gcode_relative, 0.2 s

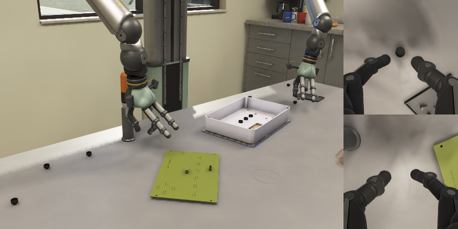R 320 -419 82, -5 15 -99, 92 40 2, 27, tips 0 -23 145, 23 103 129, 0 22 147, -23 100 131. L 344 390 44, -11 -18 -98, -82 57 -2, 29, tips 0 24 145, 23 -102 130, 0 -22 147, -23 -102 129. Base. Camera 1172 -986 514, -73 58 -35, 62 78 1

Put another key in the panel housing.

T1 G91 G1 X-16.4 Y-40.6 Z-2.2 A0.8 B0.1 C-0.4 S27.6
T2 G91 G1 X0.0 Y0.0 Z0.0 A0.0 B0.0 C0.0 S28.7
